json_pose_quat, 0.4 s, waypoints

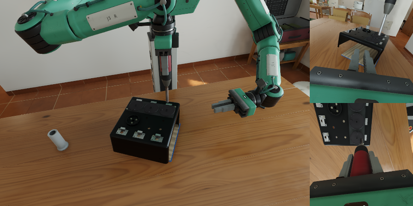R 463 -98 320, 1 1 -100, -97 26 0, 36. L 542 75 161, -1 -100 -8, -100 1 0, 11. Camera 963 -194 624, -74 7 -67, 16 98 -8
{"right": {"position": [0.463, -0.098, 0.320], "rotation": [0.006, -0.608, 0.794, 0.002], "gripper": 0.036}, "left": {"position": [0.542, 0.075, 0.161], "rotation": [0.480, 0.519, -0.522, 0.477], "gripper": 0.011}}

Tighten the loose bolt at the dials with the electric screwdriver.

{"right": {"position": [0.443, -0.213, 0.320], "rotation": [0.004, -0.608, 0.794, 0.002], "gripper": 0.000}, "left": {"position": [0.541, 0.073, 0.161]}}
